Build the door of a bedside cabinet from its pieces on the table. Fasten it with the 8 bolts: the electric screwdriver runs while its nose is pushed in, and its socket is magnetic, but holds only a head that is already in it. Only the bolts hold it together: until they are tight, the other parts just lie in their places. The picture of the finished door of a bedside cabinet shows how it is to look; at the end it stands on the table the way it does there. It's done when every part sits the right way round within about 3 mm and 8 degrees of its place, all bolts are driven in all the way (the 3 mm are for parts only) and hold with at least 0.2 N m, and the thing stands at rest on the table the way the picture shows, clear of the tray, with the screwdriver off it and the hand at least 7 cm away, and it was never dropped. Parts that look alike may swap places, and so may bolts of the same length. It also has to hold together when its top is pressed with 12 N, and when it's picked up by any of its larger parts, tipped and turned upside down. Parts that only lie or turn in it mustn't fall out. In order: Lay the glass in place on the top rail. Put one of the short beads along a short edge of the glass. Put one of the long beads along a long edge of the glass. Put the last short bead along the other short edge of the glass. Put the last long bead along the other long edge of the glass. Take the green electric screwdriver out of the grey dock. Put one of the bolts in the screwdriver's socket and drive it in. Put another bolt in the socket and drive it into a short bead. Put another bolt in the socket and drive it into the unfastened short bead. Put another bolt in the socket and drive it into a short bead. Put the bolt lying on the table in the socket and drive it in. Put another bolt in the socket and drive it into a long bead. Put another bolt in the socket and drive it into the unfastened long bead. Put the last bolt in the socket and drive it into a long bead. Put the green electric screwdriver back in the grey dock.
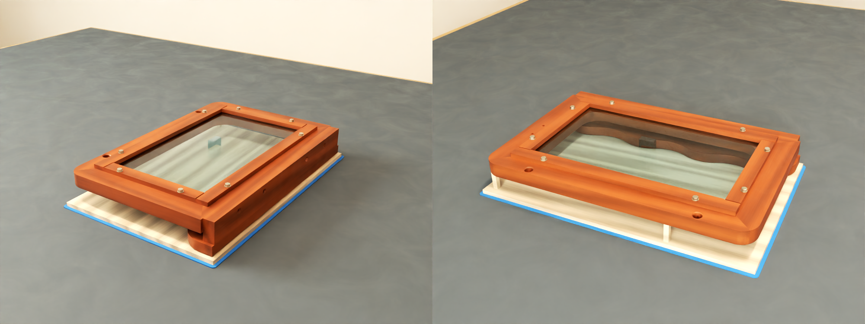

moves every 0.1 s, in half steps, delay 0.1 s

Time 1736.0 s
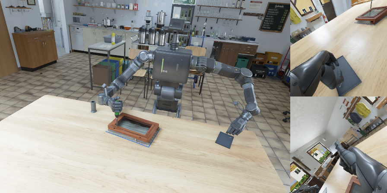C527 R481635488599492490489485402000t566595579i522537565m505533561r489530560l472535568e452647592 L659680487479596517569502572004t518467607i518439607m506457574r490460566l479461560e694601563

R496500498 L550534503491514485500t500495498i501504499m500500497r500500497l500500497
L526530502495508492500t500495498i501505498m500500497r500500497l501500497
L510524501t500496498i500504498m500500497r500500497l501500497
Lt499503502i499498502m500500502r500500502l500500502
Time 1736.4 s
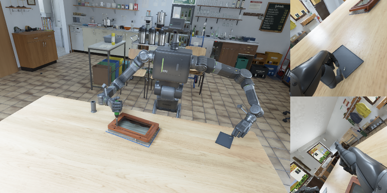C527 R481635488599492490489485402000t566595579i522537565m505533561r488530560l472535568e452647592 L668687488488599513575500566000t518462604i519443606m506457571r490460563l479461557e693603562

Lm500500502r500500502
hold
Li500499500m500499502r500500502
hold
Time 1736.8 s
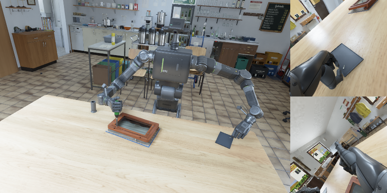C527 R481635488599492490489485402000t566595579i522537565m505533561r488530560l472535568e452647592 L668688488489599512575500566003t517466607i518440608m507456574r490460566l479461559e693603562

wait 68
L498500500t500497500i500502500
R498502500 L498506500t500497499i500502499r500500499
R498504498 L496514498t501495498i501504498m500500497r500500497l500499498
R500508498 L496518498t501495497i501505497l501500497
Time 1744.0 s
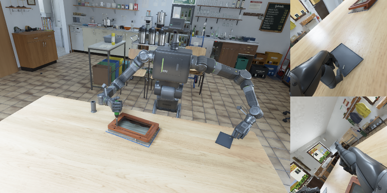C527 R481635488599492490489484402000t566595579i522537565m505533561r488530560l472535568e452647592 L668689488489599512575500566000t517463606i519443607m507456574r490460565l479461559e693604561

R500510498 L496518498500500498500m500500497r500500497l501500497e496510494
R500510500 L496516500t500497498m500500497r500500497l501500498
R498510500 L498510500i500502500m500500497r500500497l500500498
R498510498 L498506500t500498500m500500497r500500497l500500498
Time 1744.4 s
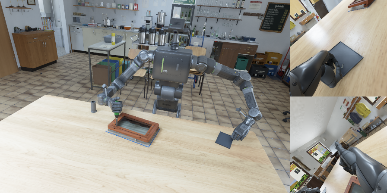C527 R481636488599493490489484402000t566595579i523537565m505533561r489530560l473535568e453647592 L668693488489599513575500566000t518459603i519446605m507456569r490460561l479461555e692606561

R498510498500500496500 L498502500t500498500i500502500m500500497r500500497l500500498
L494502504t500497500i500503500m500500497r500499497l500499498
L489502507m500500497l500499498
R498508500 L485500513t501496499i501503499m500500497r500499498l500499498
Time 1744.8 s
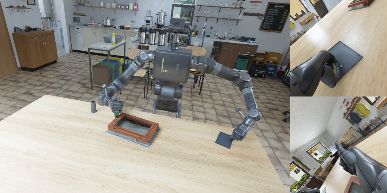C527 R481636488599493490489484402000t566595579i523537565m505533561r489530560l473535568e453647592 L667694489489599512575500566000t518459605i519447606m507456565r490459558l479460553e692607561

R498510500 L483498515i501504498r500499498
L483498515t501495498m500499498l500499499
L483498513r499499499
L483498513r499498499l500499499
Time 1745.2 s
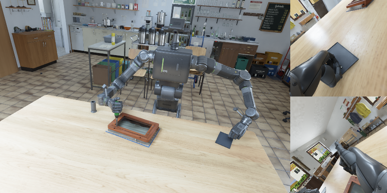C527 R481636488599494490489484402000t566595579i523537565m505533561r489530560l473535568e453647592 L664694492489599512575500566000t518458605i520447606m507455563r490459556l478459551e693604563

R496508498 L485498513t500497499i500502500
L489496507t500496498i500504499e504488500
L496492500
R498508498 L498482496502504500500t500499499i500501499m500501502r500501502l500501501
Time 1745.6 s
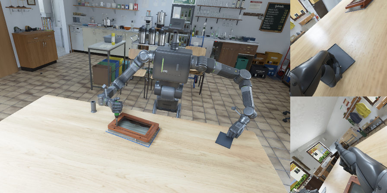C527 R481636488599493490489484402000t566595579i523537565m505533561r489530560l473535568e453648592 L663693493489599512575500566000t517458606i519447607m507455563r490457556l478458551e694602564

L496472496502508500500t500504500i499496500m500500504r500502507l501502505
R498510498 L494474494502520502500t500508502i499493501m499501509r500502506l500501506
L492484493500532502500t500508502i499493501m500501506l501502507
L493492489500538502500t500505501m500500503r500500502
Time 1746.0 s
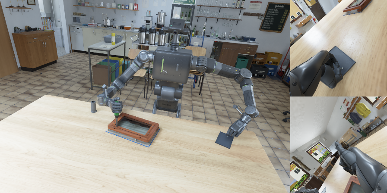C527 R481636488599493490489484402000t566595579i523537565m505533561r489530560l473535568e453648592 L662689493490598514582500557001t517465607i518441608m506457570r490459562l478460557e693601561

L493494487502540502500m500500502r500500502
L493494487502540502500m500500502r500500502l500500501
R498510498 L491494487502540502500m500501503r500500502
L491494489502540500500m500500502r500500502
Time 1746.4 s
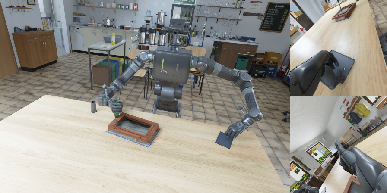C527 R481637488599493490489484402000t566595579i523537565m505533561r489530560l473535568e453648592 L661688491493598517594501533004t517467607i518439608m507457572r490459564l479461559e691609556

L489494487502538500500m500500502
L491494489502532500500
L493496491502524500500
L496498496502514500500
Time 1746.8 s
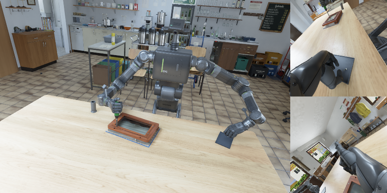C527 R481637488599494490489484402000t566595579i523537565m505533561r489530560l473535568e453648592 L660688489496598519599502512004t517467607i518439608m507457574r490459566l479461559e687615550

hold
hold
hold
hold
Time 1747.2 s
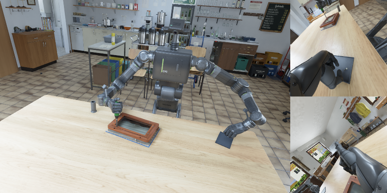C527 R481637488599493490489484402000t566595579i523537565m505533561r489530560l473535568e453648592 L660688489496598520600502509004t517467607i518439608m507457574r490459566l479461559e686616549

hold
hold
hold
Ri500502496m500504495r500504495
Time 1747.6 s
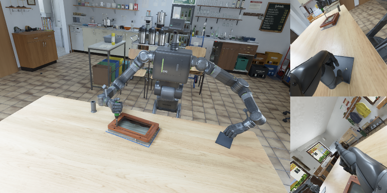C527 R481637488599494490489484402000t566595579i523537565m505532561r489530559l473535568e453648591 L660688489496598520600502510004t517467607i518439608m507457574r490459566l479461559e686616549

hold
hold
hold
hold
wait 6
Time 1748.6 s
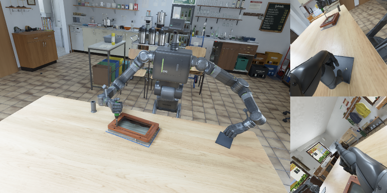C527 R481637488599494490489484402000t566595579i523537565m506532560r489530559l473535568e453648592 L660688489496598520600502510004t517467607i518439608m507457574r490459566l479461559e686616549

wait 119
L498502502500504500500
L499508508500510500500
L499514514502516498500
L499516516502518498500
L499516514500516500500
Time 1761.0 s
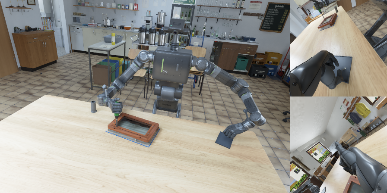C527 R481637488599494490489484402000t566595579i523537565m506532560r489530559l473535568e453648592 L661690491499598520600501501004t517467607i518439608m507457574r490459566l479461559e685618549

L499516510500512500500
L500514506
L498510502
L498508500
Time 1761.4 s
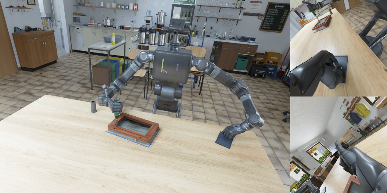C527 R481637488599494490489484402000t566595579i523537565m506532560r489530559l473535568e453648592 L661693493499598520600501496004t517467607i518439608m507457574r490459566l479461559e684619548

L498508498
L498506498
L500506500
L498506500
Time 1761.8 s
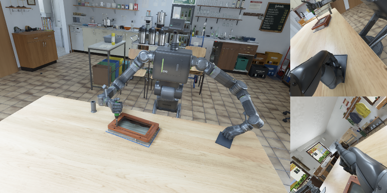C527 R481637488599493490489484402000t566595579i523537565m506532560r489530559l473535568e453648592 L661694493500598520600501496003t518466606i518439608m507457574r490459566l479461559e684620548

L498506500
Li500501500
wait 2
Lt500498499i501503499m500500499r500500499l500500499
Lt500495498i501505498m500500497r500500497l501500497
Lt500494498i501506498
Lm500500497r500500497
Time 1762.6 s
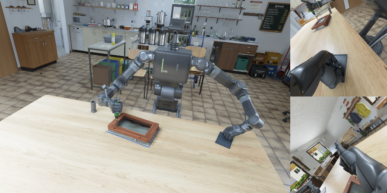C527 R481637488599493490489484402000t566595579i523537565m506532560r489530559l473535568e453648592 L661695493500598520600501496000t518462604i519444606m507457572r490460563l479461557e684621548

Lm500500497r500500497l501500497
Lt500498500i500502500m500500497
Lt500498500m500500497r500500497
Lt500497500i500503500m500500497r500499497l500500498
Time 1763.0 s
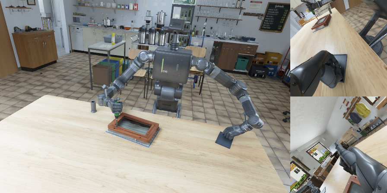C527 R481637488599493490489484402000t566595579i523537565m506532560r489530559l473535568e453648592 L661695493500598520600501496000t518460604i519446606m507457568r490460560l480461554e683621548

Lm500500497
Lt500496499m500500497r500499498l500499498
Li501504499r500499498
Li501504498m500499498l500499499
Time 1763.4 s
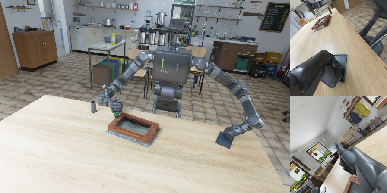C527 R481637488599493490489484402000t566595579i523537565m506532560r489530559l473535568e453648592 L661695493499598520600501496000t518460605i519446606m507457565r490459557l479460552e684621548

Ll500499499
L500498500t500496498r500499499
L498490500t500498500i500502500m500499500l500499500
L498480500m500500501r500500501l500500501
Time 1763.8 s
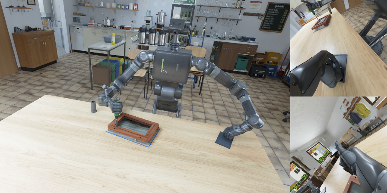C527 R481637488599493490489484402000t566595579i523537565m506532560r489530559l473535568e453648592 L661694493500598520600501496000t518460605i519447607m507456563r490458556l479459551e684620548

L498470500t500497499i500503499m500500502
L498468500t501496498i501504498
L496468500t501495497i501505497
L496476500t501494497m500499499r499499499l500499500
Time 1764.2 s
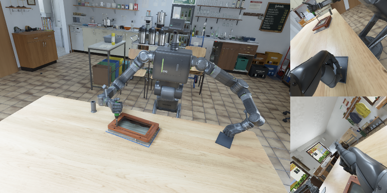C527 R481637488599494490489484402000t566595579i523537565m506532560r489530559l473535568e453648592 L661689493500598520600501496000t518460605i519447607m507456565r490458558l478459552e686617549

Lm500499498l500499499
hold
L498498498
Lm500500499r500500499
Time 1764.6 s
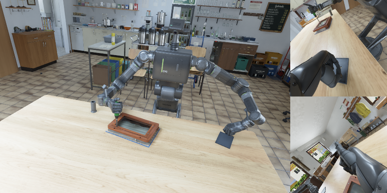C527 R481637488599494490489484402000t566595579i523537565m506532560r489530559l473535568e453648592 L661687493500598520600501496000t518459605i519447607m507455563r490457556l478458551e686616549

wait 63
R498502500 L494498498502500500500
R498490500 L480496497506498500500
R500476500500498498500 L462494495512494503500e491506487
R508458505498498500500 L440490492518488503500
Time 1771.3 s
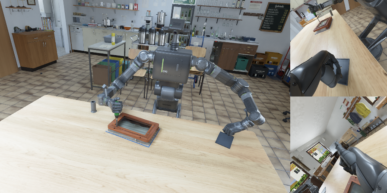C527 R481636488599494490489485402000t566595579i523537565m505532560r489530559l472535568e452648592 L658687493499597524600502497000t518459605i519447607m507455563r490457556l478458551e685617548

R525440510494494502500 L426488491524484506500
R559454522490488503500e496496506 L412486492528482508500
R586470528486484505500 L402484491531482512500
R604484533483482507500 L399484489531480512500
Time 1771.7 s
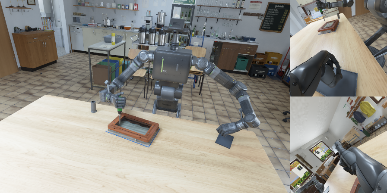C527 R491627491600495497496479402000t566595579i523537565m505532560r489530559l472535568e452647593 L641684492490591540599506509000t518459605i519447607m507455563r490457556l478458551e680623543

R610488534481480507500 L397484487531480514500
R608490533482480505500 L397484487531478514500
R608492533482480503500 L395484487531480516500
R608492535482482503500e531520486 L395484489529480516500
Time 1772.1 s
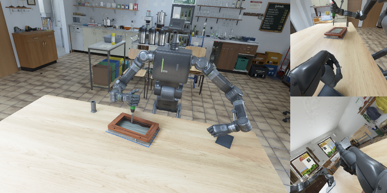C527 R512626498599498510509468406000t566595579i523537565m505532560r489530559l472535568e458652591 L621681490476579556596512524000t518459605i519447607m507455563r490457556l478458551e672630538

R612490536482480501500 L395486489529480516500
R612490536482480501500 L397484489529478518500
R614492534480480499500 L396484491529478520500
R610492534480482497500 L398486491527478520500
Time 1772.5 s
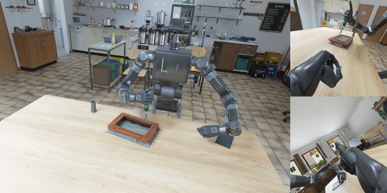C527 R534624505597500523521456412000t566595579i523537565m505532560r489530559l472535568e466656588 L600677488459564566590516540000t518459605i519447607m507455563r490457556l478458551e663638535

R608492531482480495500 L396488491527480520500e456534493
R604492533484482495500 L396488491527480522500
R600494531484482495500e554514474 L396488491525480522500
R590500526486484495500 L402486495523480522500
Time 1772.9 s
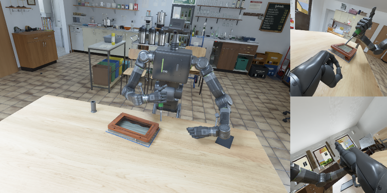C527 R554623511594499535529446421000t566595579i523537565m505532560r489530559l472535568e478661583 L580675486443545569582520554000t518459605i519447607m507455563r490457556l478458551e654645534

R579504519488486493500 L410486496521482521500
R559510510492490495500 L422488497519484519500
R540512505494494498500e517502483 L436492498515486515500
R520512499496498500500e497496484 L452494501511490511500
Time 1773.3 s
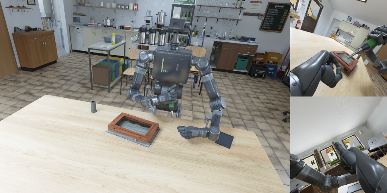C527 R568625514590497543533441427000t566595579i523537565m505532560r489530559l472535568e486662579 L563672485430527567572522566000t518459605i519447607m507455563r490457556l478458551e645650535

R508512497 L466496502505492508500
R500506496 L482496501
R500504498 L492498501
R500502500498500502500
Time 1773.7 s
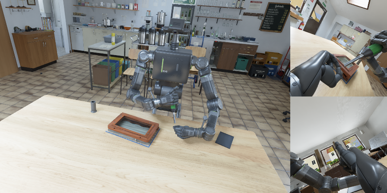C527 R568627513590497543533440427000t566595579i523537565m505532560r489530559l472535568e486662578 L559671485428524565569523568000t518459605i519447607m507455563r490457556l478458551e643652537

hold
L500498500
R498496502
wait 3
L498498502
hold
hold
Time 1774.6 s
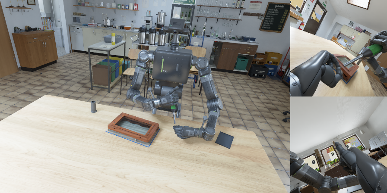C527 R568627513590498543533440427000t566595579i523537565m505532560r489530559l472535568e486662578 L559671485428524565569523568000t518459605i519447607m507455563r490457556l478458551e643652536

L498498502502500500500
hold
hold
L500498502
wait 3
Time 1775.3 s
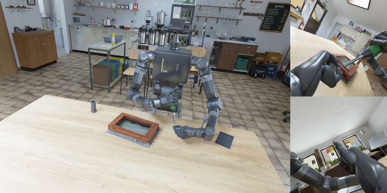C527 R568627513590498543533440427000t566595579i523537565m505532560r489530559l472535568e486662578 L559671485428523565569522568000t518459605i519447607m507455563r490457556l478458551e643652537

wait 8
Lt502494497
hold
hold
hold
hold
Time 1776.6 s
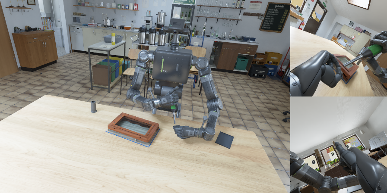C527 R568627513590498543533440427000t566595579i523537565m505532560r489530559l472535568e486662578 L559671485428523565569522568000t519459606i519447607m507455563r490457556l478458551e643652537

Lt501494497
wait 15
Lt500494497
hold
hold
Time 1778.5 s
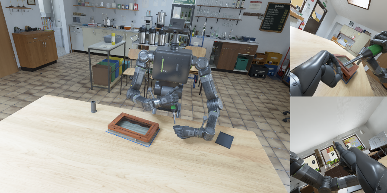C527 R568627513590498543533440427000t566595579i523537565m505532560r489530559l472535568e486662578 L559671485428523565569522568000t518459606i519447607m507455563r490457556l478458551e643652537

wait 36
R498498500498502500500 L498498502498498500500
R500496498500508498500 L500496504498492502500
R502494494500514494500e509506519 L502494504496486504500
R504492494503518492500 L504492506495480508500
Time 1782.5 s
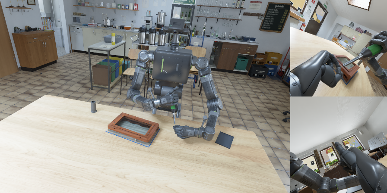C527 R569627512592496539529440425000t566595579i523537565m505532560r489530559l472535568e487663580 L559671485425523562566524571000t518459606i519447607m507455563r490457556l478458551e644653539

R502494494503518490500 L502492506495478510500
R502494496503518492500 L500496506495482510500
R500494496501516492500 L498498504498486506500
R500496496500510496500
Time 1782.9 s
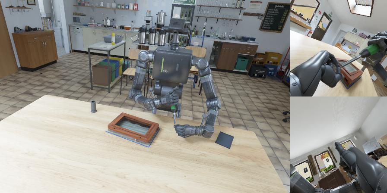C527 R570626510596490527516440421000t566595579i523537565m505532560r489530559l472535568e491665585 L560670485417520552555530578000t518459606i519447607m507455563r490457556l478458551e645656546

R498498498
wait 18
Lt500494496
hold
hold
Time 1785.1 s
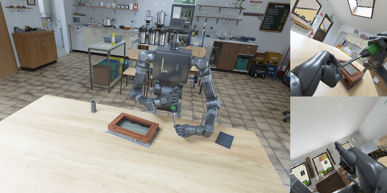C527 R570626510596489526514440421000t566595579i523537565m505532560r489530559l472535568e492665585 L559670485416520551554529579000t518459606i519447607m507455563r490457556l478458551e645656547

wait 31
Lt499494496
hold
hold
hold
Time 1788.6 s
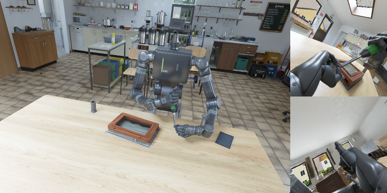C527 R570626510596489526514440421000t566595579i523537565m505532560r489530559l472535568e492665585 L559670485416520551554529579000t517459606i519446608m507455563r490457556l478458551e645656547

hold
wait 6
Lt501495496
hold
hold
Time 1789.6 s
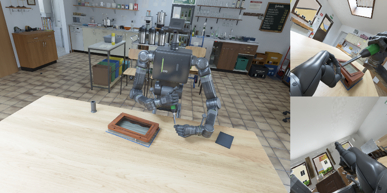C527 R570626510596489526514440421000t566595579i523537565m505532560r489530559l472535568e492665585 L559670485416520551554529579000t517459605i519447607m507455563r490457556l478458551e645656547

L498498500498500502500
R498496498500506498500 L500498500498492504500i501505498
R498494494502514494500 L500496500495484508500
R501492492503520490500 L500496502495480510500
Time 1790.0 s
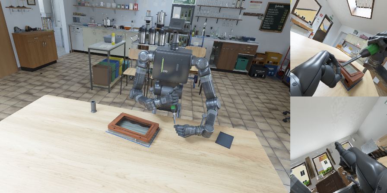C527 R569626509596488523512441420000t566595579i523537565m505532560r489530559l472535568e493665587 L559670485414519548552531580000t517459605i519447607m507455563r490457556l478458551e645657549

R502492494503520490500 L498498502495480510500t501494497e496514534
R500496496502514494500
L498500502
R498498498500502500500 L498496500500498502500
